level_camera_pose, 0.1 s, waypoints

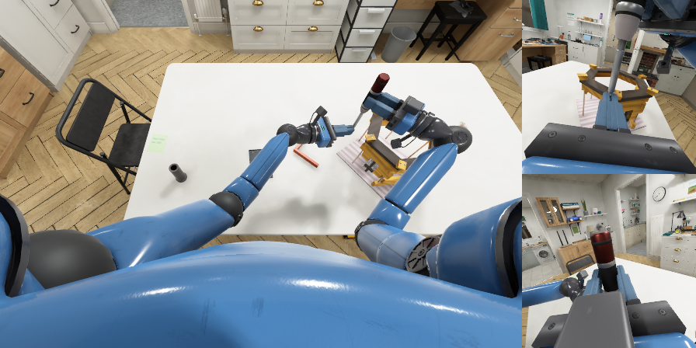R 319 447 456, -77 -1 64, 64 0 77, 30. L 306 592 457, 98 11 18, 18 0 -98, 2. Base. Head 0 64. Camera 826, 0 90 44, 100 0 0
R580612364423499564564500577030 L576648364598511518518500402002 B500500500 E500500

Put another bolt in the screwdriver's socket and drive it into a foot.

R580612364424499565565500576000 L577647364598510518518500402000 E501500
